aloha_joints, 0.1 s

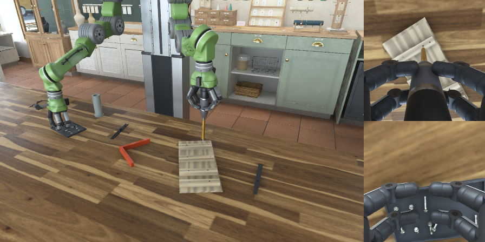R joints -4 9 63 2 22 -82 138, 581 -172 27, 8 -3 -100, -33 -94 0, 10, tips 18 -13 131, 18 13 130, -18 13 130, -18 -13 131. L joints 36 -6 73 41 51 -139 -78, 442 468 186, -3 2 -100, 9 100 2, 11, tips 19 14 130, 18 -13 130, -18 -12 131, -18 12 131. Torso joints 756. Base. Camera 1277 779 589, -80 -39 -46, -43 90 -1
[0.624, -0.108, 1.267, 0.719, 0.890, -2.421, -1.366, 0.09, 0.019, 0.014, 0.130, 0.018, -0.013, 0.130, -0.018, -0.012, 0.131, -0.018, 0.012, 0.131, -0.067, 0.154, 1.096, 0.043, 0.375, -1.437, 2.402, 0.08, 0.018, -0.013, 0.131, 0.018, 0.013, 0.130, -0.018, 0.013, 0.130, -0.018, -0.013, 0.131, 0.756, 0.000, 0.000, 0.000]

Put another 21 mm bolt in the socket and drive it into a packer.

[0.624, -0.113, 1.273, 0.721, 0.893, -2.424, -1.364, 0.00, 0.018, 0.010, 0.127, 0.020, -0.005, 0.126, -0.015, -0.005, 0.127, -0.016, 0.004, 0.125, -0.066, 0.153, 1.097, 0.043, 0.376, -1.437, 2.402, 0.07, 0.018, -0.013, 0.131, 0.018, 0.013, 0.130, -0.018, 0.013, 0.130, -0.018, -0.013, 0.131, 0.756, 0.000, 0.000, 0.000]
